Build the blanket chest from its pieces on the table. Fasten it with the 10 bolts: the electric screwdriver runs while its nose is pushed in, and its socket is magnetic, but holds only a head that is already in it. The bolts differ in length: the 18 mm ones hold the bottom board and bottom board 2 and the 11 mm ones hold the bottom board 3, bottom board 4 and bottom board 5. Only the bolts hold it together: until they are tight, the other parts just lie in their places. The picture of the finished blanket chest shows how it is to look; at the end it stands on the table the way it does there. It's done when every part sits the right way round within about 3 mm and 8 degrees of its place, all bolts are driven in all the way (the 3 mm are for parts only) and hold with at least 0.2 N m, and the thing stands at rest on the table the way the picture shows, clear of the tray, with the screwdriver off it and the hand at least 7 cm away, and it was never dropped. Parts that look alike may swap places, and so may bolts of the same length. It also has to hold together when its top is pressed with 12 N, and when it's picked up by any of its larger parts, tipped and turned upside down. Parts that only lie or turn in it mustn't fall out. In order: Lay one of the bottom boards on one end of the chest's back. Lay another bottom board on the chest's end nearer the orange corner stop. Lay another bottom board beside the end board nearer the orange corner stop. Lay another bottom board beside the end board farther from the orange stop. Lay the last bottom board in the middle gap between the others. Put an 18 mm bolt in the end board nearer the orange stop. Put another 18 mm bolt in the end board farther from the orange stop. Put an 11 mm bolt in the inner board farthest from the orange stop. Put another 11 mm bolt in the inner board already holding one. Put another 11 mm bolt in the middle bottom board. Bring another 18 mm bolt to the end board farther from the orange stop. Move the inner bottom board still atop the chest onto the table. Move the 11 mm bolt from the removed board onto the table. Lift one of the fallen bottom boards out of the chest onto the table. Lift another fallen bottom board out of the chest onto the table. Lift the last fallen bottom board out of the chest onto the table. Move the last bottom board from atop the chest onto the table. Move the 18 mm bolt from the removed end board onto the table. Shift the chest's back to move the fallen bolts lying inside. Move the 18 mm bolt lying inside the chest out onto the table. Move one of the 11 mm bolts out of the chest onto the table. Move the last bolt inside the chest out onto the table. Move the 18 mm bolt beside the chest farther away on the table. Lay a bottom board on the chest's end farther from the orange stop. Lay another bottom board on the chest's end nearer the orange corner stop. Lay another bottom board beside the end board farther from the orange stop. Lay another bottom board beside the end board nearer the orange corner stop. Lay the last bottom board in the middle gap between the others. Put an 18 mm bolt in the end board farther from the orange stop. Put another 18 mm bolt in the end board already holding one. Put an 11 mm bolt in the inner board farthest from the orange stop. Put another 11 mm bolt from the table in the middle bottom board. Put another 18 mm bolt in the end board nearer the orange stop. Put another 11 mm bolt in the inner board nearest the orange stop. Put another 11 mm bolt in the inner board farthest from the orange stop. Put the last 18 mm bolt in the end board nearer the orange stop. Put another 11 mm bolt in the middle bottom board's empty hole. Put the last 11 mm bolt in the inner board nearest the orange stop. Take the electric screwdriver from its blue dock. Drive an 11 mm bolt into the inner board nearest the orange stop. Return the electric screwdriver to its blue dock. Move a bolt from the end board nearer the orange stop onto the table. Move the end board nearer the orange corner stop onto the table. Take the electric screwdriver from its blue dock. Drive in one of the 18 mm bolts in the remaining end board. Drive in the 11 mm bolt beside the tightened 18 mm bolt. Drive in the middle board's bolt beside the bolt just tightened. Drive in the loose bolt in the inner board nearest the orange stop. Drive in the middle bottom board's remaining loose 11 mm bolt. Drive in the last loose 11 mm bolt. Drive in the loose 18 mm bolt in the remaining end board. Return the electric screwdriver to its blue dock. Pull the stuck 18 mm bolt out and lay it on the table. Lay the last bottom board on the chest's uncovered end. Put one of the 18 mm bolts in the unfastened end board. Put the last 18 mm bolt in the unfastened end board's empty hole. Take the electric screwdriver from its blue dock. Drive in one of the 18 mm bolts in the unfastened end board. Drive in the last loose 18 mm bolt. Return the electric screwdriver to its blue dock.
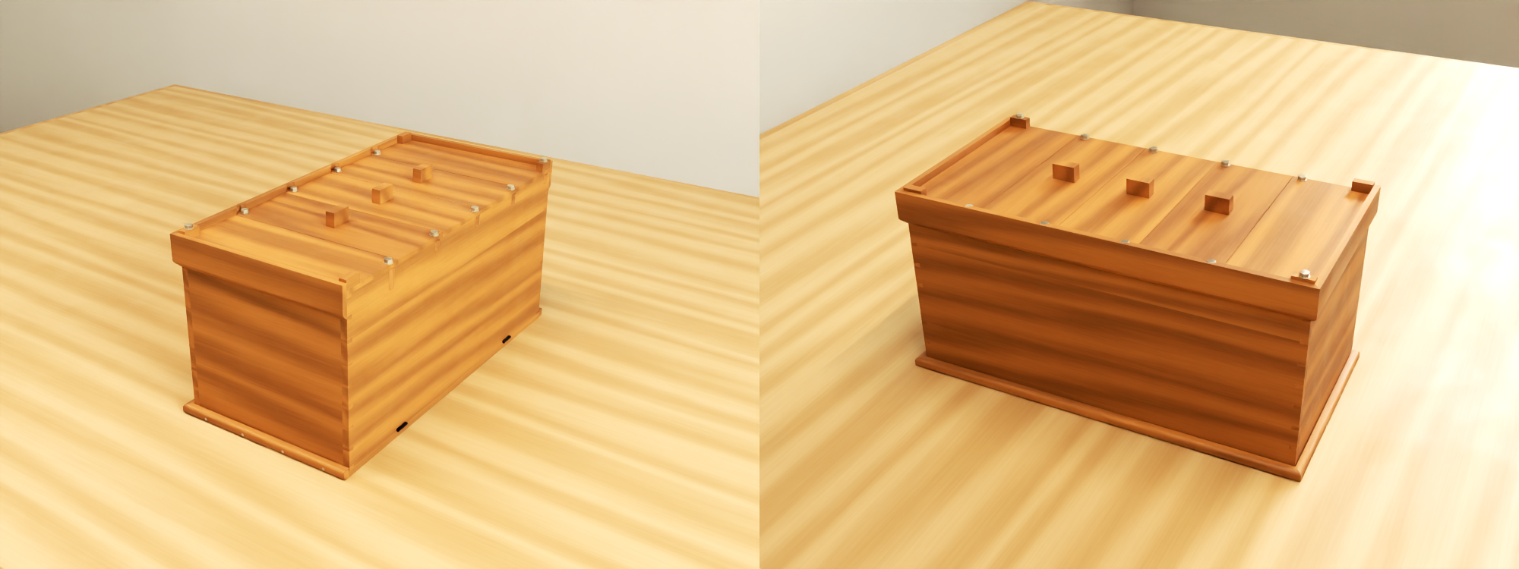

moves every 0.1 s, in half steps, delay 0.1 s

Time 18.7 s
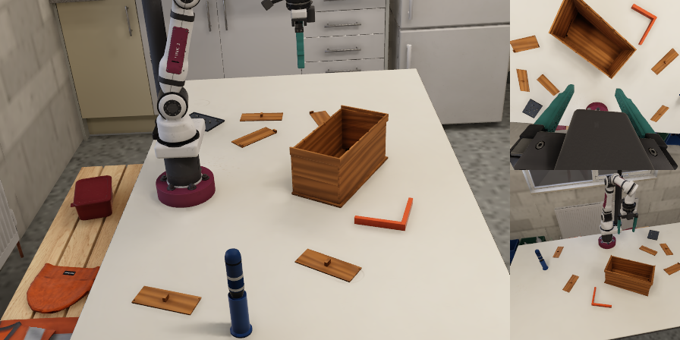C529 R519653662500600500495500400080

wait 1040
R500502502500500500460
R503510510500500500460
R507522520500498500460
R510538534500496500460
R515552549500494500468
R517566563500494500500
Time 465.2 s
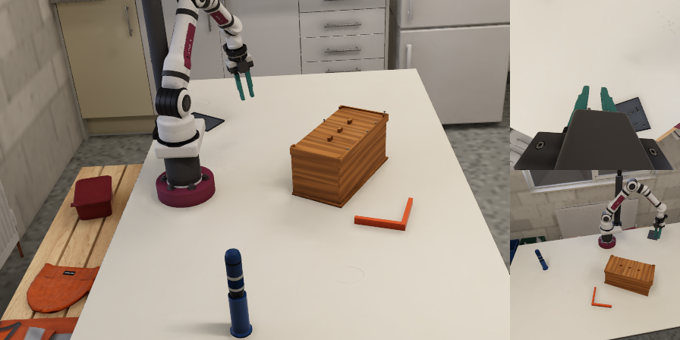C529 R475715754512599506407514466022

R409534559504514508500
R407536559504514508500
R405540559502516508500
R405546557503516510500
R407550551503516510500
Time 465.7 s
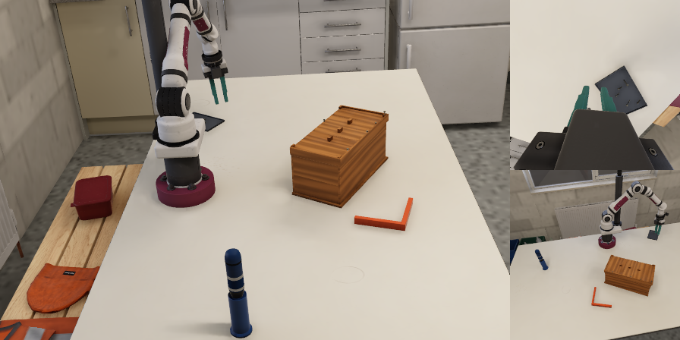C529 R452725770508600506403509479022

R407552549501518510500
R410550547500520508500
R420546542500520508500
R438536533500516506500
R457524522500510506500
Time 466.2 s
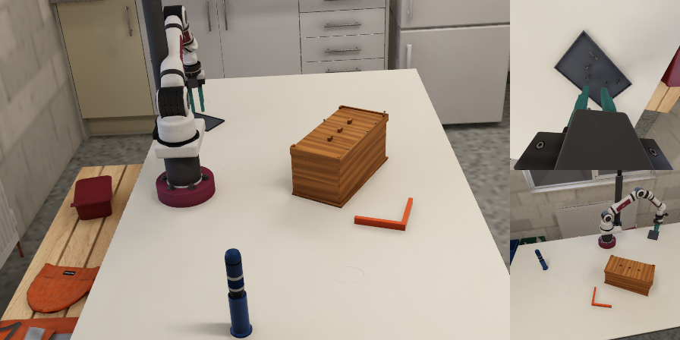C529 R430737781502600503400502496022

R475512511500506504500
hold
R498502502
hold
hold
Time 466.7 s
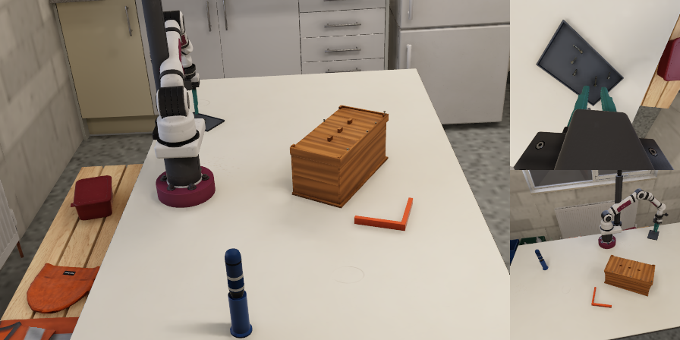C529 R425739783500600503400500500022

hold
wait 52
R500502500500500502488
R500504500500502504500
R500508500500502506500
R498514500500502508500
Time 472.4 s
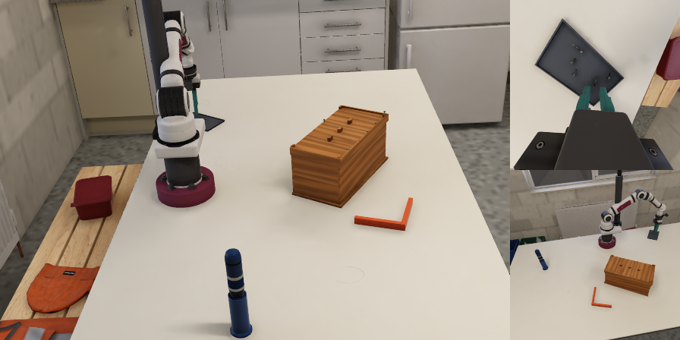C529 R425740783498600503400498500011

R498516500500502508500
R500514500500500506500
R500512500500500504500
R500508500
R500504500
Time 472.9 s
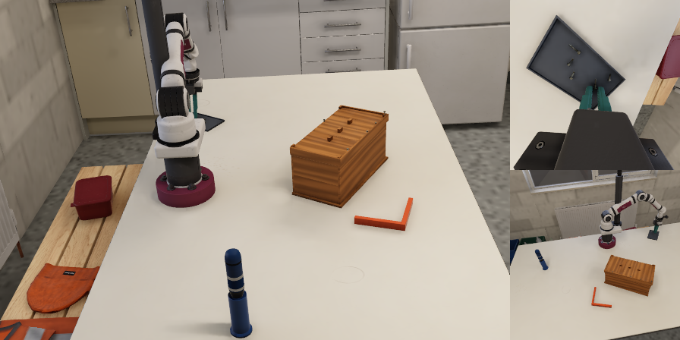C529 R425744783493600504400493501010

R500502500
R500502500500500500490
hold
hold
hold
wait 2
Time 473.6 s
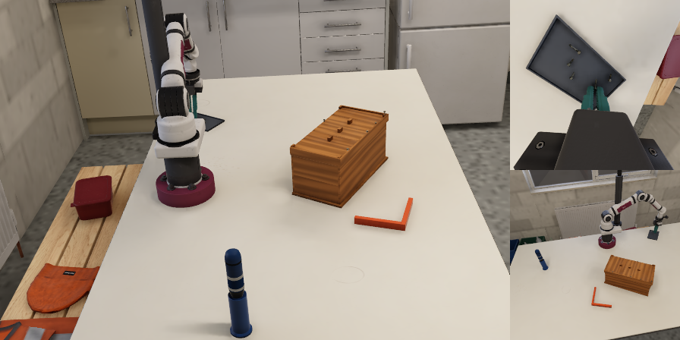C529 R425744783493600504400493501006

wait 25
R500502500
hold
hold
hold
hold
hold
hold
hold
hold
hold
hold
hold
hold
hold
hold
hold
R500498500
R502492500502502500500
R512482497508504502500
R526474493514508505500
R545468484520514507500
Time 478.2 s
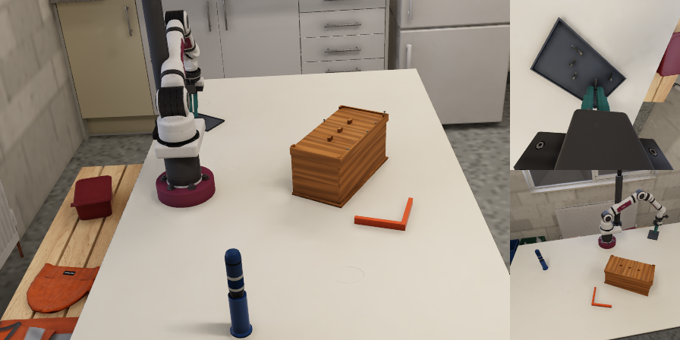C529 R427741783492599508400492503006

R565464474526518507500
R576464468530518504500
R580468466528518504500
R576472466524516503500
R568474466520514499500
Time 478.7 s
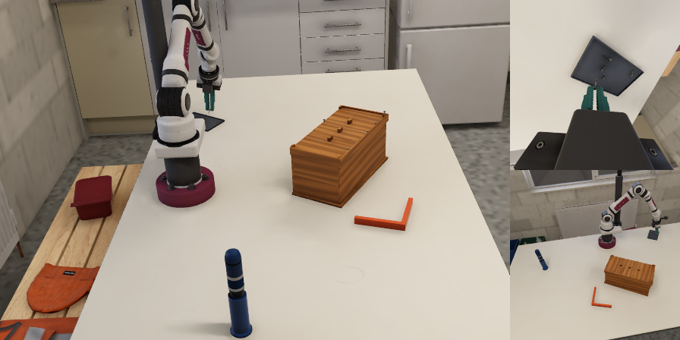C529 R445732776490594534403484515006

R560476467518512497500
R552478469516510499500
R548482469514510499500
R547484471512510497500
R552484469512510495500
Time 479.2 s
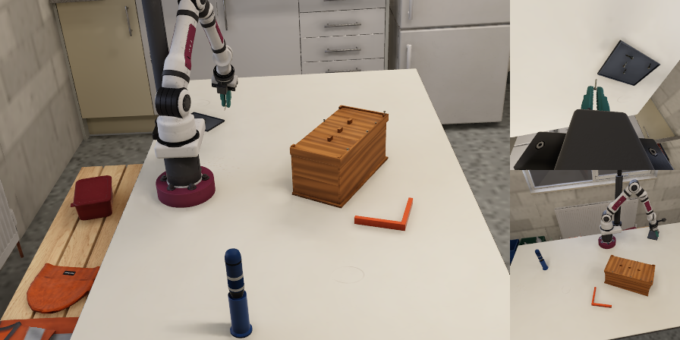C529 R459726767495587548404482523006

R558480469514510495500
R568476464518512495500
R576476458520512495500
R581472451520514493500
R583468445522516491500
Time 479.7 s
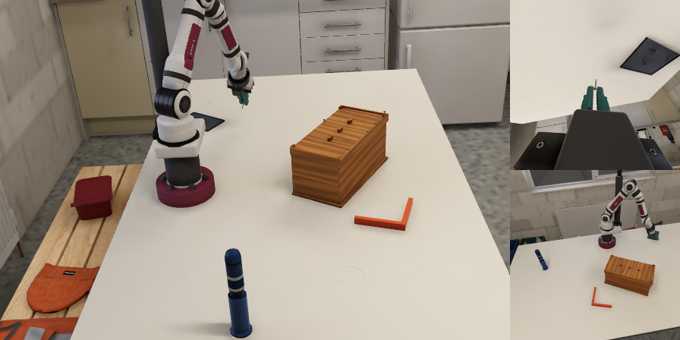C529 R477720757503579561406481529006

R585464441521516489500
R589464439521518489500
R587464439519518487500
R585464439519518485500
R585462435521518485500
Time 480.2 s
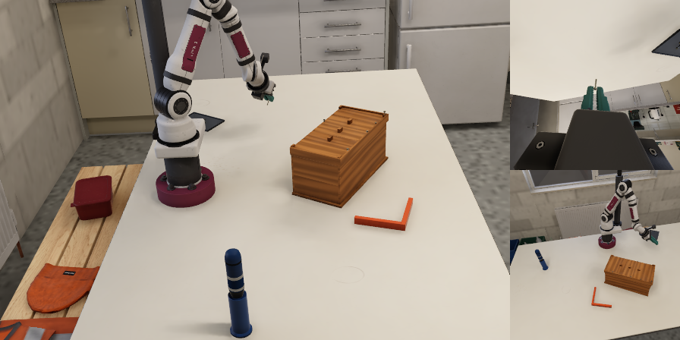C529 R499711741520565573410483539006

R586462429521518485500
R588464425521520483500
R586466425521522481500
R584468423521524477500
R582472421521524475500
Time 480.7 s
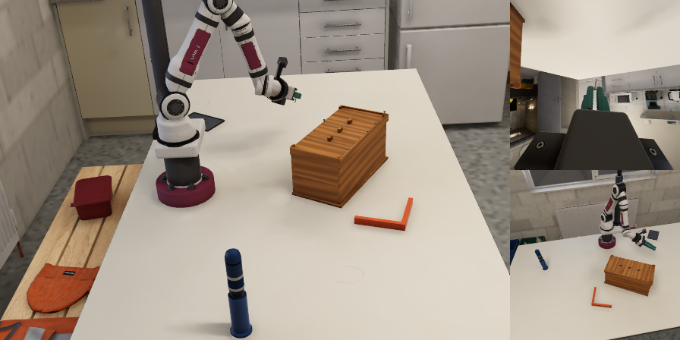C529 R521702722541546579415488552006

R580474420521528473500
R576474420522530471500
R566482426520530469500
R557496435516526471500
R539510452513522477500
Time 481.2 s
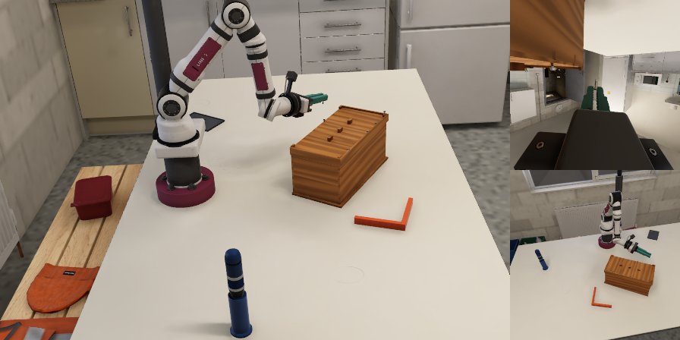C529 R540696701568519571428497569006

R525518473509514485500
R511520487506508492500
R506516496
R502510500
R500504502
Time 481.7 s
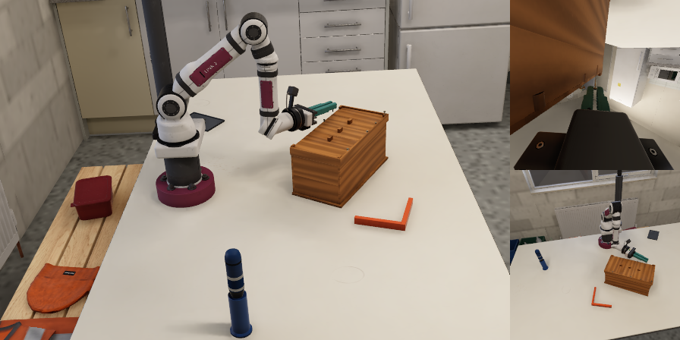C529 R544700696575508565435500576006

hold
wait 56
R500502498
R502504498
R504504498
R502506498
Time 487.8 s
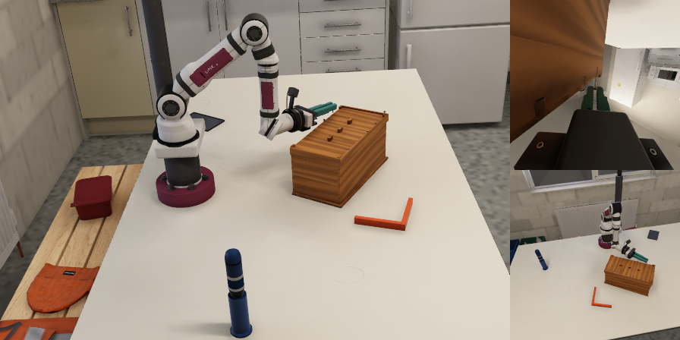C529 R544701695575508565434500575006

R500506498
R500506500
R500506500
hold
hold
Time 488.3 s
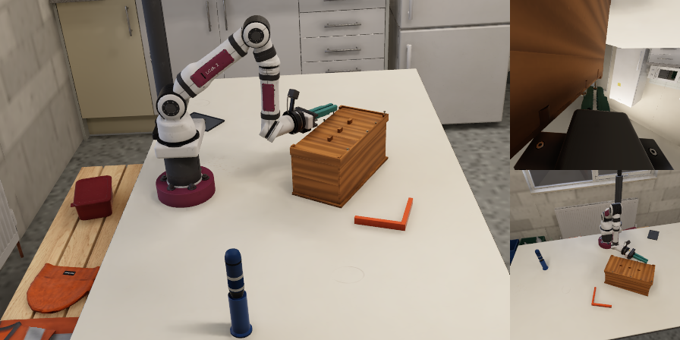C529 R545701695575507565434500575006

hold
hold
hold
hold
hold
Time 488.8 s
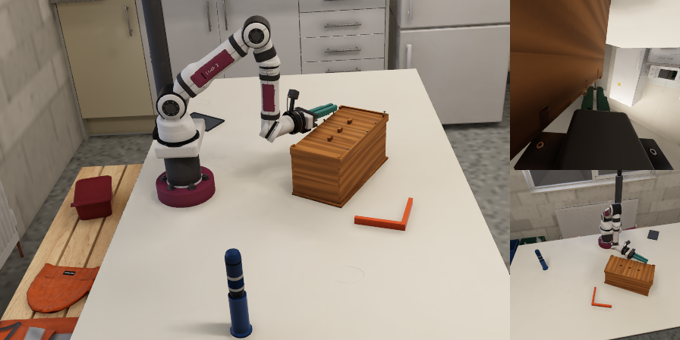C529 R545701695575507566434500575006

hold
hold
hold
hold
hold
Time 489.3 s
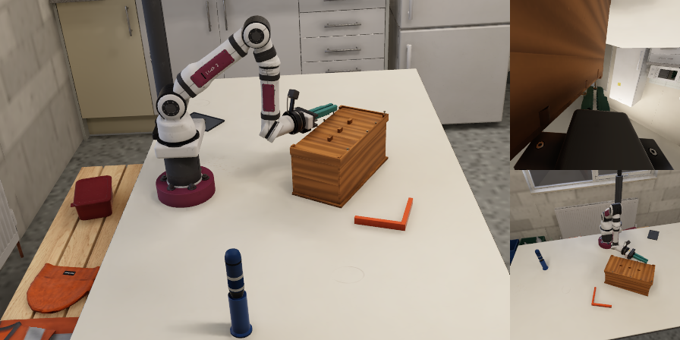C529 R545701695575507566434500575006

hold
hold
hold
hold
hold
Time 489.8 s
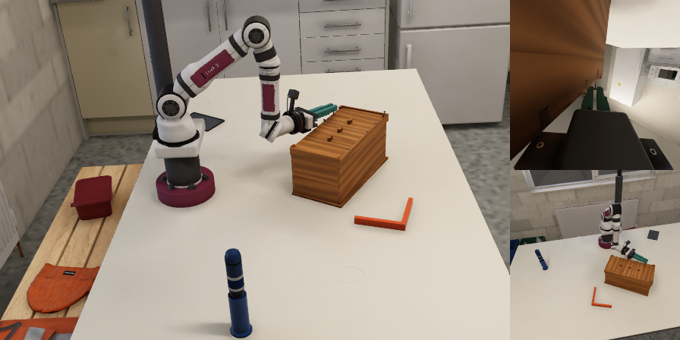C529 R545701695575507566434500575006

hold
hold
hold
hold
hold
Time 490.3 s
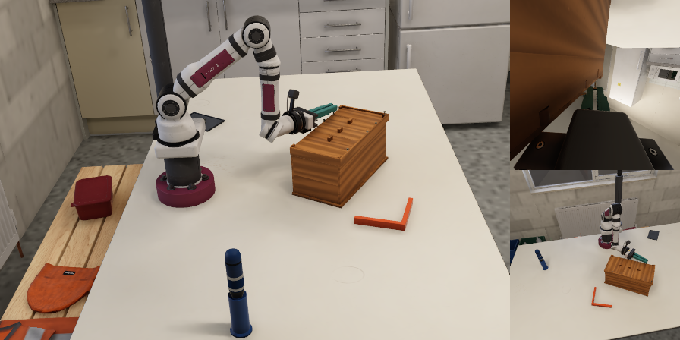C529 R545701695575507566434500575006

hold
R500502500
R500500500
R500498500
hold
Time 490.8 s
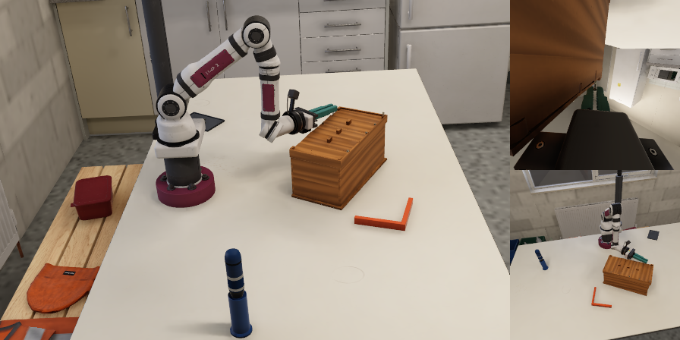C529 R545702695575508565434500575006

hold
hold
hold
hold
R500500502
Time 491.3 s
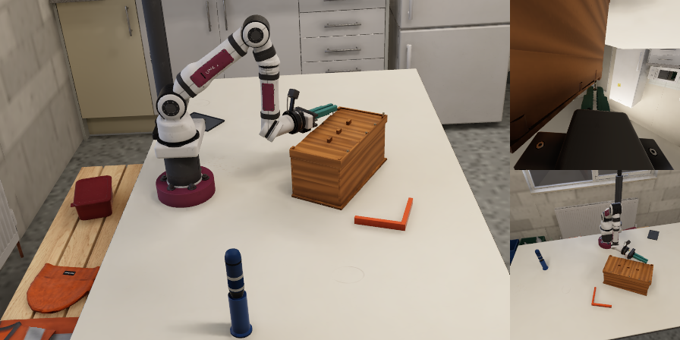C529 R545702695575508565434500575006

hold
R500502500
hold
R502504498
hold
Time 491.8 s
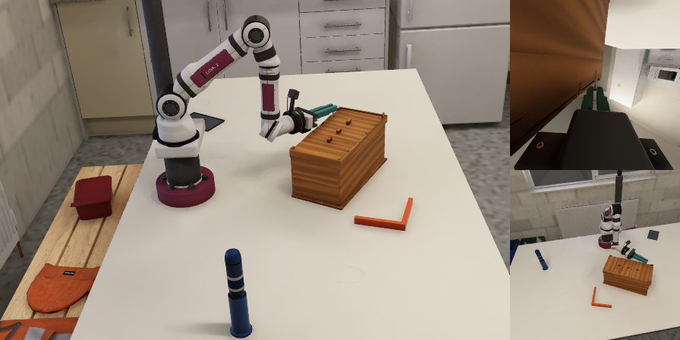C529 R545702695575508565434500575006

hold
hold
hold
hold
hold
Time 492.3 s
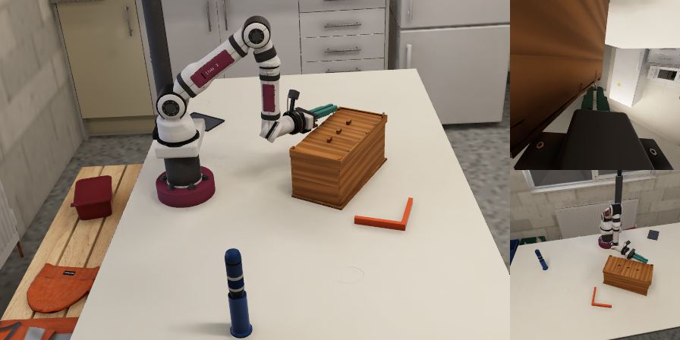C529 R545702695575507566434500575006

hold
hold
hold
hold
hold
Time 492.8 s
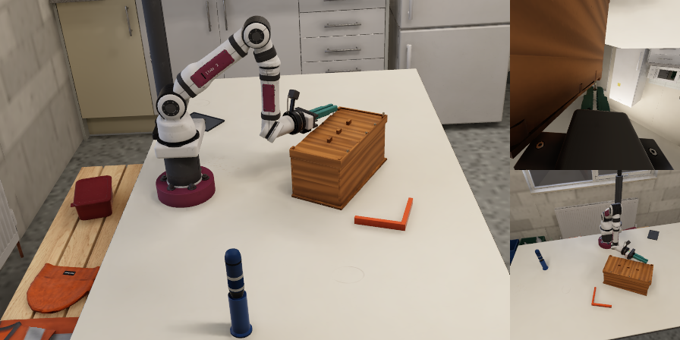C529 R545702695575507566434500575006

hold
hold
hold
hold
hold
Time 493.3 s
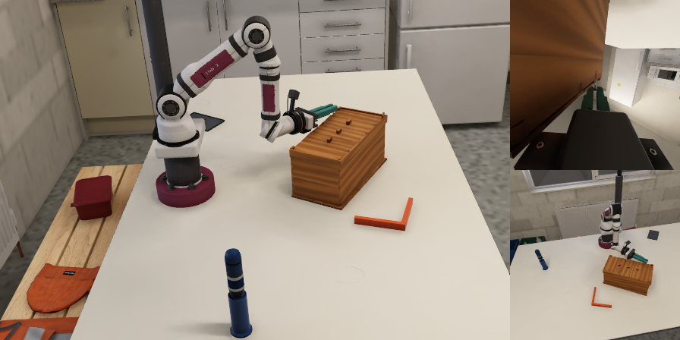C529 R545702695575507566434500575006

hold
hold
hold
hold
hold
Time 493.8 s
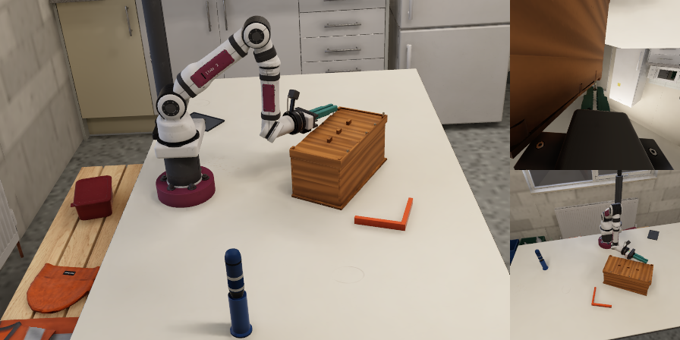C529 R545702695575507566434500575006

hold
hold
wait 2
R500502500
hold
hold
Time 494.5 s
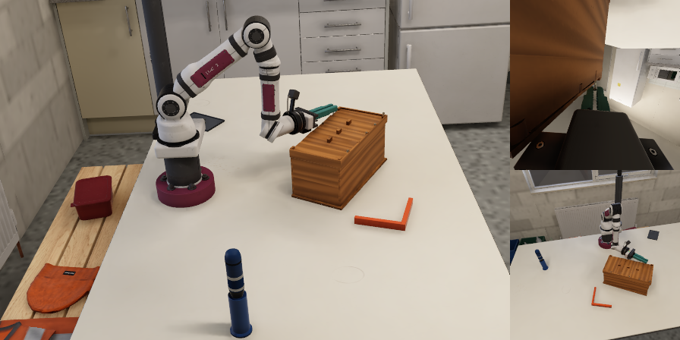C529 R545702695575508566434500575006

R500500500
hold
hold
hold
hold
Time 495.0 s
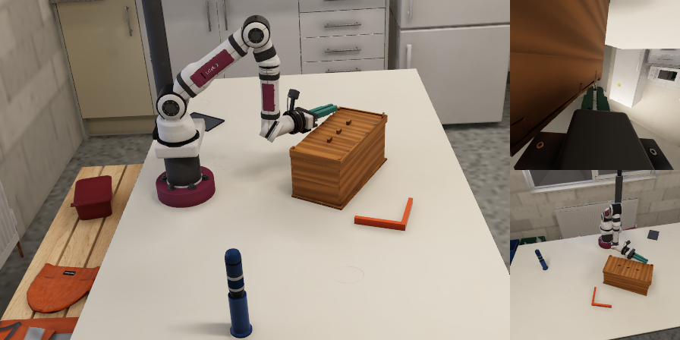C529 R545702695575508565434500575006

R500502500
R500504500
R500506500
hold
hold
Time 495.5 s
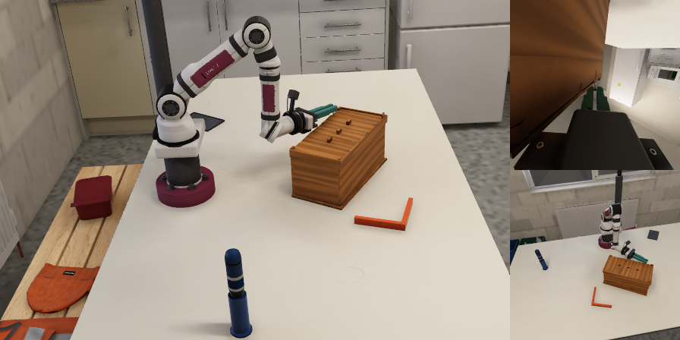C529 R545702695575507566434500575006

hold
hold
hold
hold
hold
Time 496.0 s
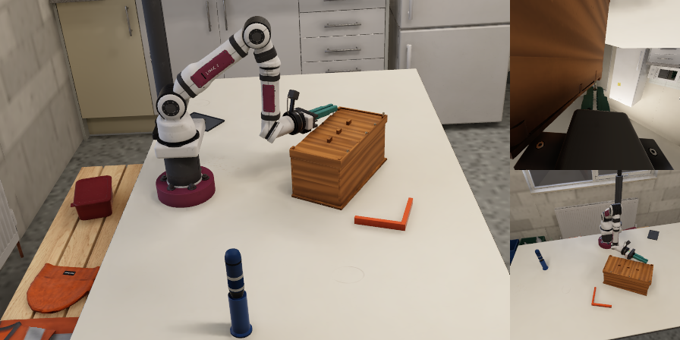C529 R545702695575507566434500575006

hold
hold
hold
hold
hold
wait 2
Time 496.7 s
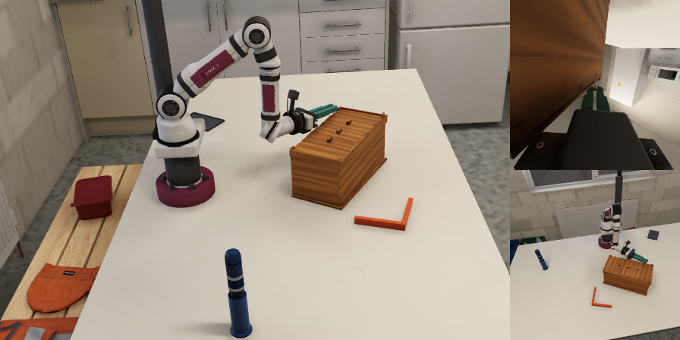C529 R545702695575507566434500575006

hold
hold
hold
hold
hold
hold
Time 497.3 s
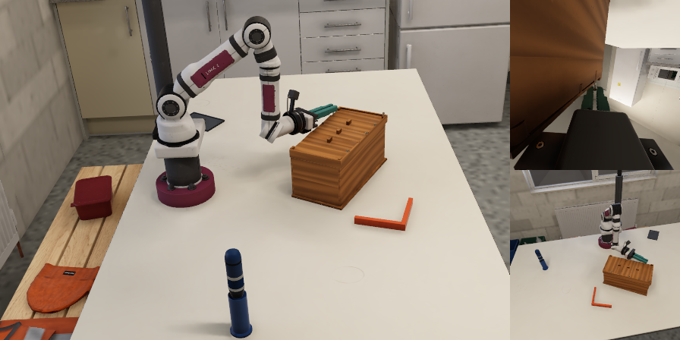C529 R545702695575507566434500575006

hold
hold
hold
hold
hold
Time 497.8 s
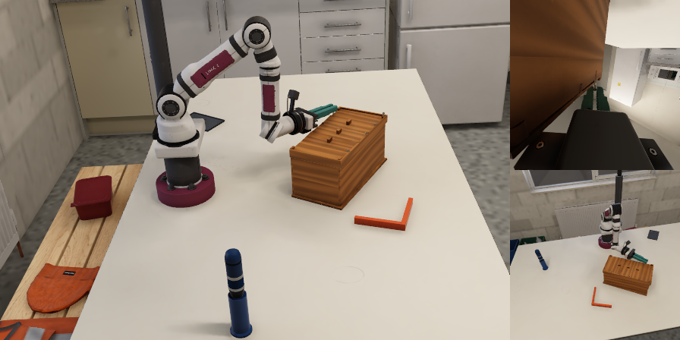C529 R545702695575507566434500575006

R500504500
R500500500
R500498500
R500494500
R500494500
R500496500
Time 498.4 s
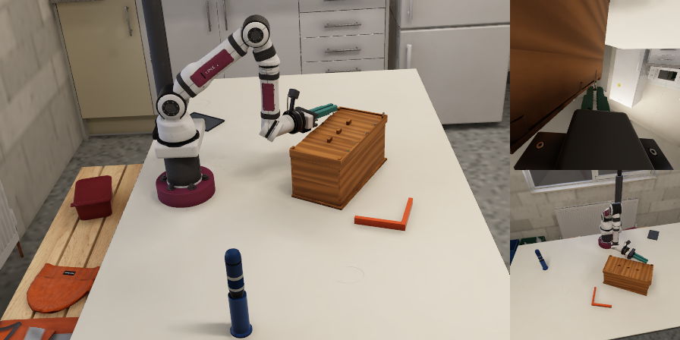C529 R545701695575508565434500575006

hold
R500498500
hold
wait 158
R500496500500498500500
R500490500500496500500
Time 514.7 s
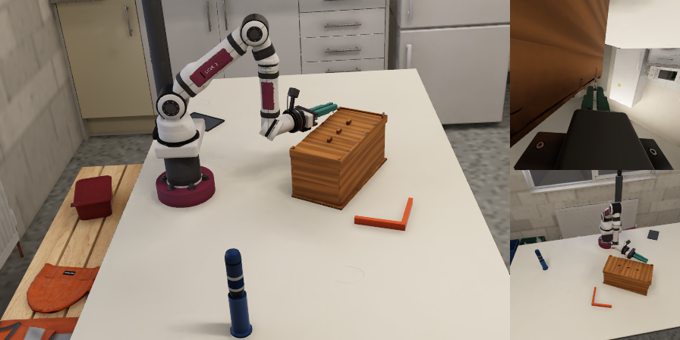C529 R545701695575508566434500575006

R500488498500492502500
R496490494500486502500
R494496492500482502500
R494504492500482502500
R496510494500486502500
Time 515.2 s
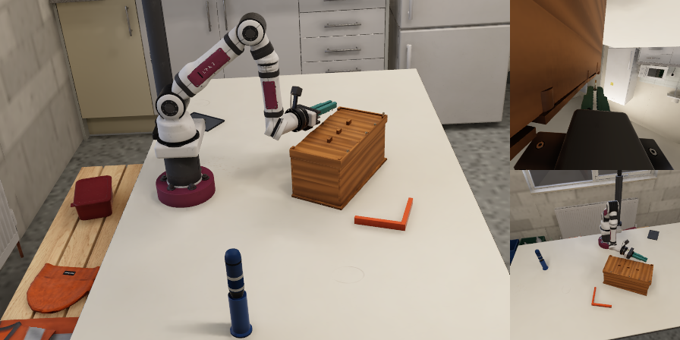C529 R544699694567509573427499568006

R498510498498492502500
R500506498
R500504500
hold
hold
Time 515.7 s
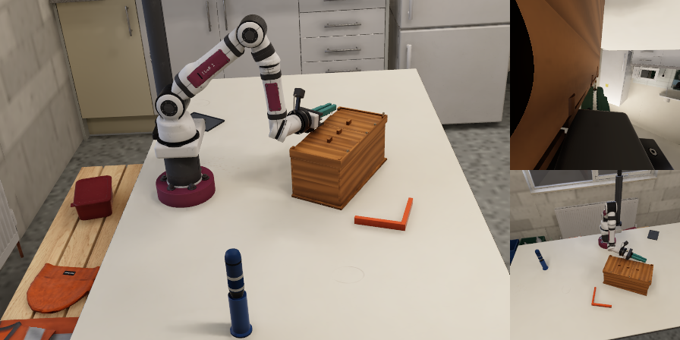C529 R543700694564512576423499564006

R500500500504500498500
hold
hold
hold
hold
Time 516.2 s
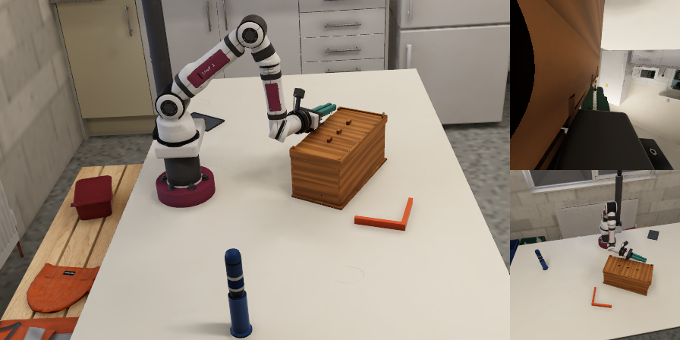C529 R543700693564511576423499564006

hold
hold
hold
hold
hold
hold
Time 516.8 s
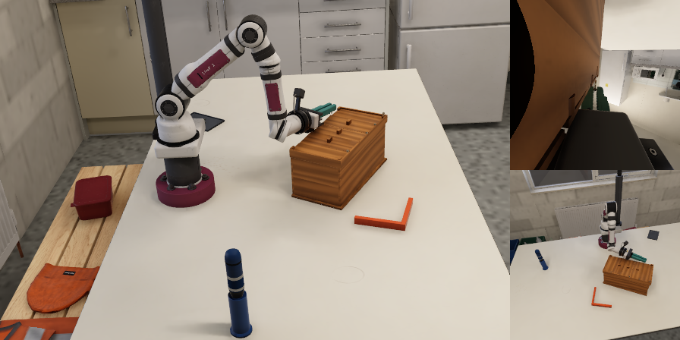C529 R543700693564511576423499564006

hold
hold
hold
hold
hold
hold
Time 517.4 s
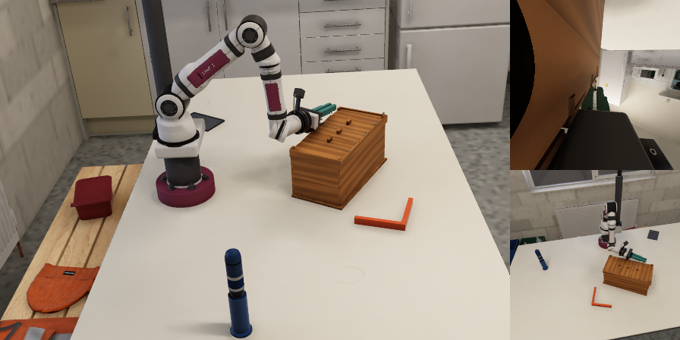C529 R543700693564511576423499564006

hold
hold
hold
hold
hold
